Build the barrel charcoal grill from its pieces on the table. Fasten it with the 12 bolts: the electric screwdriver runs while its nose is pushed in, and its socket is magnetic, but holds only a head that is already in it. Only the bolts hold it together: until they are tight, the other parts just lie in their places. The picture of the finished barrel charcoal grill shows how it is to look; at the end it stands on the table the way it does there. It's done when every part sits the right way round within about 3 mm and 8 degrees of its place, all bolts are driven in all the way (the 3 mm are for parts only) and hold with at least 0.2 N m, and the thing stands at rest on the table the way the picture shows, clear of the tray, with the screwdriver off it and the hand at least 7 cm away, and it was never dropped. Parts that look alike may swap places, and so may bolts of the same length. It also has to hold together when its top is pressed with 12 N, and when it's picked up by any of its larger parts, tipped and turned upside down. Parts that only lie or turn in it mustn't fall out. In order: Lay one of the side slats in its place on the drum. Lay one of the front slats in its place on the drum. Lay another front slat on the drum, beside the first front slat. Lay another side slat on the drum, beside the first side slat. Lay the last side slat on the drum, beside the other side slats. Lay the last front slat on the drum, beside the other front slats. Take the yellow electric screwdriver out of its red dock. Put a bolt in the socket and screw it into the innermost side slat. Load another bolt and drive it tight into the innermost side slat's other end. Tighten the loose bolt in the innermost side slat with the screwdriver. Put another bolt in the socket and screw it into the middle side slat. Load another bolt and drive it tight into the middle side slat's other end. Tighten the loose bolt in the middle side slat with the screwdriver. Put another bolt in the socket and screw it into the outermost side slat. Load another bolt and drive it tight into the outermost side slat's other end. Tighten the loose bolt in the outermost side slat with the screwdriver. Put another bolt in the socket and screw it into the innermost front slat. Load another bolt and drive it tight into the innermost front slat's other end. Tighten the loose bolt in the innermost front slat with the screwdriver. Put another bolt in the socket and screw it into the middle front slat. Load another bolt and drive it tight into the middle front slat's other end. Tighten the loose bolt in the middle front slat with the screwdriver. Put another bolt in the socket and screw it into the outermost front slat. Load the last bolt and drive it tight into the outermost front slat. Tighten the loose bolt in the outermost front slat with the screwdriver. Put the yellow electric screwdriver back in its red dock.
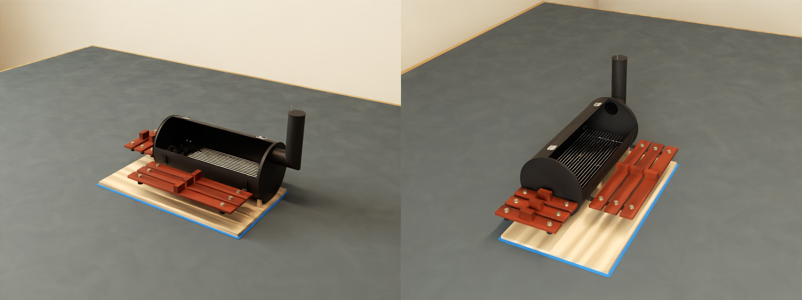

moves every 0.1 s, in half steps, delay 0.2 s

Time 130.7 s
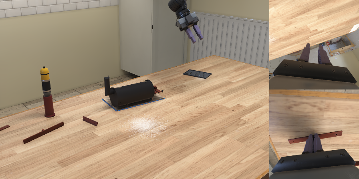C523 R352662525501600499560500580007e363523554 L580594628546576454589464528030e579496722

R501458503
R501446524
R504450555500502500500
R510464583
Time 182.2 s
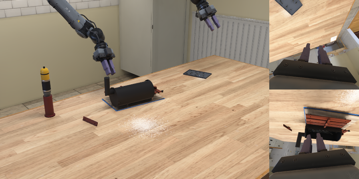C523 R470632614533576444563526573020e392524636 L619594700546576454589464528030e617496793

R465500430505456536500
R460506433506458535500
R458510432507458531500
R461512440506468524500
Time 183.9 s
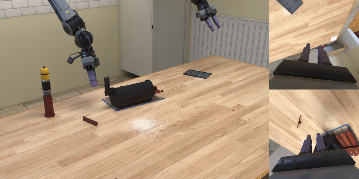C523 R455635578522590464503537593020e394512616 L619594693546576454589464528030e617496786

B542464500
R501500498 B539467500
B532473500
B522482500
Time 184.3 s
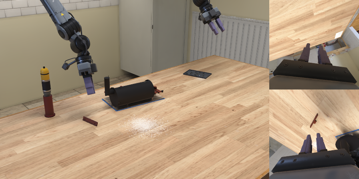C523 R454634553522590463503537593020e393512593 L618594668546576454589464528030e617496762

B510492500
hold
hold
hold
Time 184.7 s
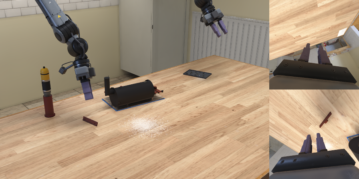C523 R454635545522590464503537593020e393512585 L618594661546576454589464528030e617496754

hold
hold
hold
hold
hold
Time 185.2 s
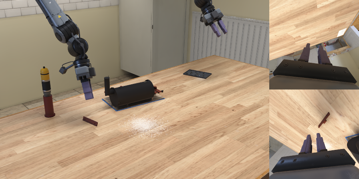C523 R454635546522590464503537593020e393512585 L618594661546576454589464528030e617496754

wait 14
R500504500501496503512
R499518502503486508500
R499530504507476516540
R498532506508464523540
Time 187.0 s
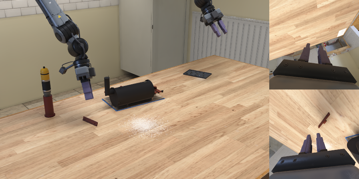C523 R454635546522591465500536593020e394513585 L618594661546576454589464528030e617496754

R499528504512456524540
R496526505516452526540
R498524506516452524540
R498522506518452520500
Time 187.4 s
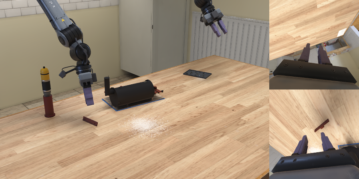C523 R453642547515596477468526591061e401518582 L618594661546576454589464528030e617496754

R496522505519452518500
R496528505518454515500
R499534504515462512500
R499536504508478507500
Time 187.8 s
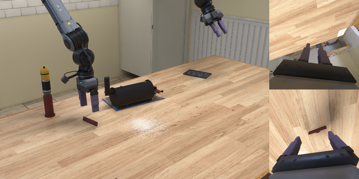C523 R453648547504600496430506572094e411523579 L618594661546576454589464528030e617496754

R500530500503492503500
R498522499
R501512498
hold
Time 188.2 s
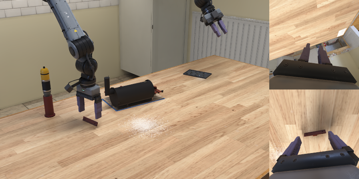C523 R452654548501600500423500564094e418527579 L618594661546576454589464528030e617496754

hold
hold
hold
hold
hold
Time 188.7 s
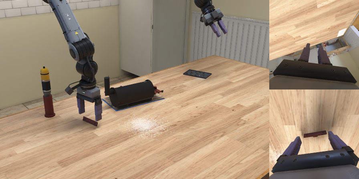C523 R453655548501600500423501564094e419528579 L618594661546576454589464528030e617496754

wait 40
R499506502
R499516504501500498500
R500524504503500497500
R500522504
R500518500501500498500
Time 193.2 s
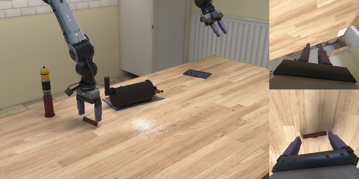C523 R452658548502600501423501564094e421530580 L618594661546576454589464528030e617496754

R497518501501500498500
R499514502
R502508501
R500504500
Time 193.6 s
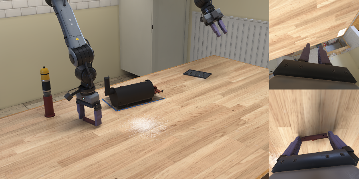C523 R452662549503600502423501564094e424532581 L618594661546576454589464528030e617496754

R500502500
hold
R500500500500500500460
R500500500500500500460
R500500500500500500460
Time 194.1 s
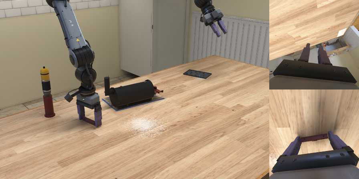C523 R452663549503600502423501564094e424533581 L618594661546576454589464528030e617496754

hold
hold
R500500500500500500460
R500500500500500500490
R500500500500500500490
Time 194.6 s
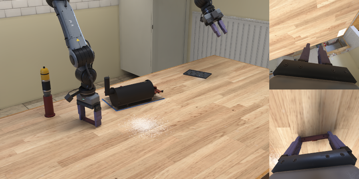C523 R452663549503600502423501564088e424533581 L618594661546576454589464528030e617496754

R500500500500500500490
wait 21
R500488500
R499464497
R497452497502512501500
R498452499502530501500
R500464504500544500500
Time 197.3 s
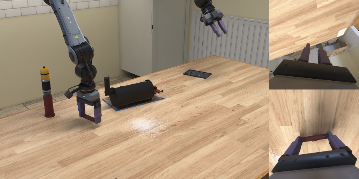C523 R452655548503600502428501569088e419529580 L618594661546576454589464528030e617496754

R499480504499552502500
R497494501499556502500
R497500501500556500500
R497504503500556500500e498504506
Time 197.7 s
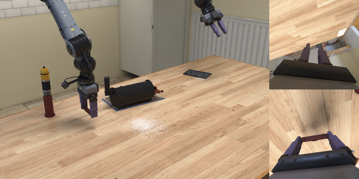C523 R452651549502600500456501590088e413527581 L618594661546576454589464528030e617496754

R497508503500556500500
R500514500500554500500
R497522501499550502500
R497528501499540502500
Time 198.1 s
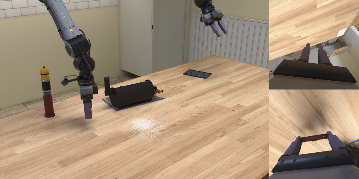C523 R451653550503600500498500600088e413529583 L618594661546576454589464528030e617496754

R502532501500522500500
R504528500
R504518500
R503510499
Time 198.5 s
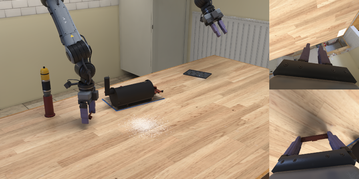C523 R452660550502600499517500599088e418534585 L618594661546576454589464528030e617496754

hold
hold
hold
hold
hold
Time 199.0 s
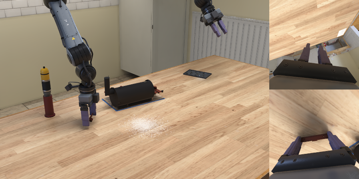C523 R452661550502600499517501599088e419534585 L618594661546576454589464528030e617496754

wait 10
R500502500
R502506501
R502510501
R503510499
R501506498
R500504500
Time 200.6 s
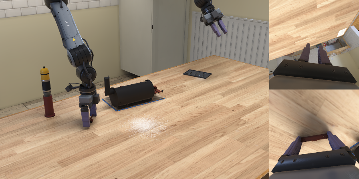C523 R453663550502600499517501599088e421536586 L618594661546576454589464528030e617496754

hold
hold
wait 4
R500500500500502500514
hold
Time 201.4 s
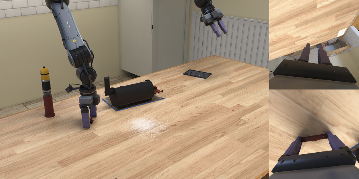C523 R452663550502600499517501599088e421536586 L618594661546576454589464528030e617496754

hold
hold
hold
hold
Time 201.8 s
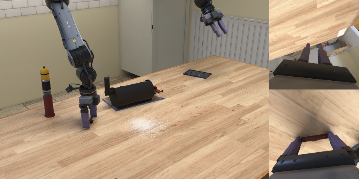C523 R452663550502600499517501598094e421536586 L618594661546576454589464528030e617496754

hold
R500494500
R497484501
R496482500
R496486500
R499492502
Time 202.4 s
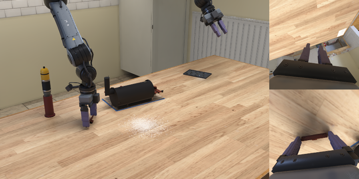C523 R452660550502600499517501598094e418534586 L618594661546576454589464528030e617496754

R500496500
hold
hold
hold
hold
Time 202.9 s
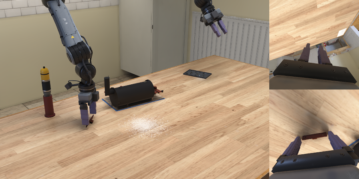C523 R452659550502600499517501598094e417534585 L618594661546576454589464528030e617496754

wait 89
R500498500
R502478501
R503454503500502500500
R510432508500516500500
R521422517500532500500
R529434524502542501500
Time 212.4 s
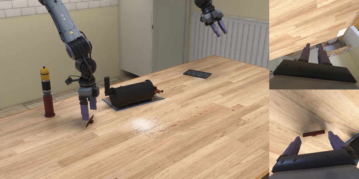C523 R454647551502600498526501597094e411528584 L618594661546576454589464528030e617496754

R533452526502550501500
R535468527502554501500
R531476525501554498500
R531480525501554498500e499506504
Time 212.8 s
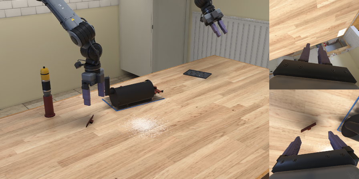C523 R460638556501600498556501583094e406526585 L618594661546576454589464528030e617496754

R529484524502554501500
R532490523502552501500
R531494525500550500500
R529500524500538500500
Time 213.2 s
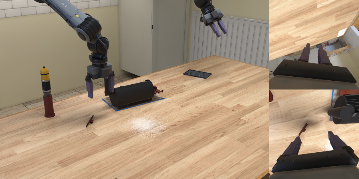C523 R467634562501600499584500554094e407528587 L618594661546576454589464528030e617496754

R526504521500526500500
R518504514500514500500
R506502507
hold
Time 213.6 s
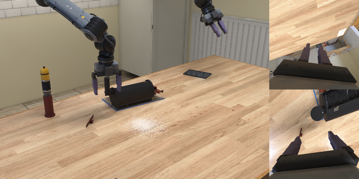C523 R473635567500600498594500534094e409532589 L618594661546576454589464528030e617496754

hold
hold
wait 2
B500498507
B502495520
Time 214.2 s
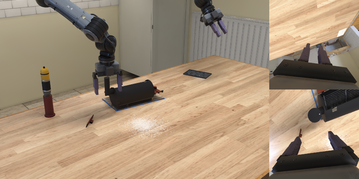C523 R473635567500600498594500534094e409532589 L618594661546576454589464528030e617496754

B504491537
B505488551
B506486561
B507484566
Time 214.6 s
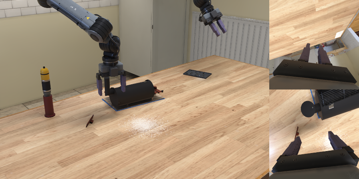C523 R481635563500600498591500542094e418532578 L619594669549576458586464535030e608496764

B507484567
B506485562
B505487554
B504490542
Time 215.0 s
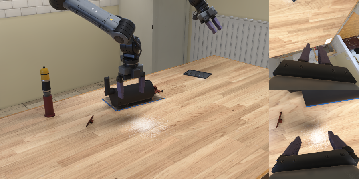C523 R503635557501600498581500559094e438532559 L617594689556576469578464552030e587496780

B503493527
B502497512
B500498510
B499495522
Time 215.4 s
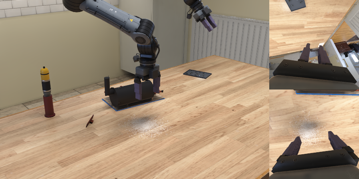C523 R516635556501600499573501568094e449532552 L614594700560576475571464560030e577496785

B500490539
B500486553
B500483563
B500482567
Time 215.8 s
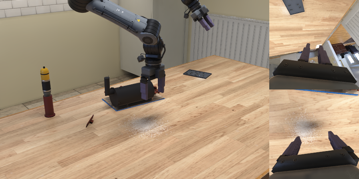C523 R525635557501600499567500574094e460532546 L610594708562576481566464566030e563496791

B501483567
B501484562
B500486552
B500490539
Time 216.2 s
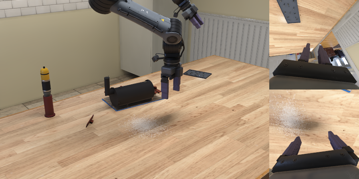C523 R545635561501600499551500586094e484532537 L598594726564576493551464578030e535496798

B500494524
B500498511
B499498511
B497494525
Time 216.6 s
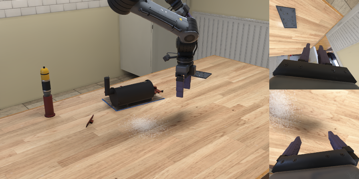C523 R555635565501600499542500591094e494532535 L590594735565576500543464583030e523496799

B495490542
B494487555
B494484563
B493483567
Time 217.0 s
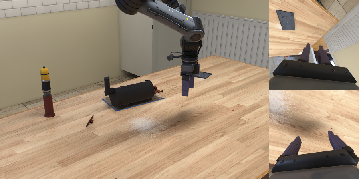C523 R562635569501600499533500594094e506532534 L581594742564576506535464586030e504496800

B493484566
B494486560
B496488550
B497491536
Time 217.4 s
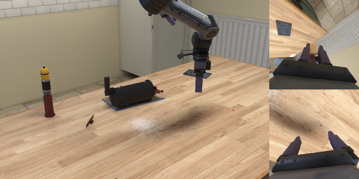C523 R575635581501600499514500599094e528532535 L559594754562576519517464592030e473496796

B498495520
B499498509
B497498514
B494495529
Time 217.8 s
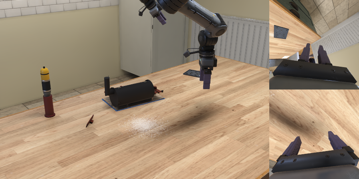C523 R581635587501600499504501600094e536532537 L549594758560576525508464593030e462496792

B491492545
B489489557
B488488565
B488487568
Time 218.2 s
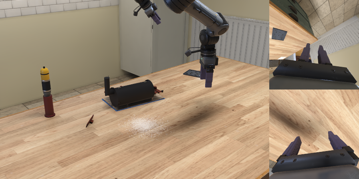C523 R585635596502600500494500600094e547532542 L535594762557576531498464593030e442496786

B489488565
B490489558
B491491548
B493494534
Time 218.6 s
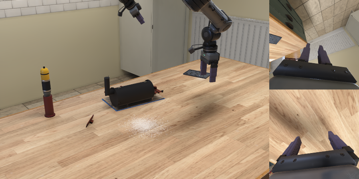C523 R590635612502600500474500596094e564532552 L508594765549576542480464591030e412496770

B497497517
hold
hold
hold
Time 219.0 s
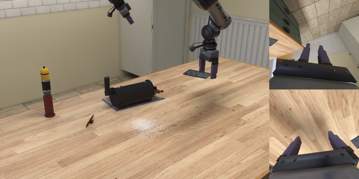C523 R591635620502600500465500594094e569532556 L496594765546576546472464589030e403496763

hold
hold
hold
hold
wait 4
